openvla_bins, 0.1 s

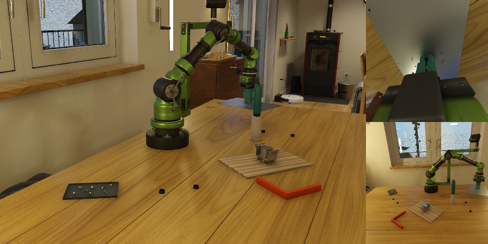R 311 -99 1866, 0 97 26, -72 18 -67, 7. Camera 1244, 1 -97 -26

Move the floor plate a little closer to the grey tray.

113 127 124 128 124 126 0
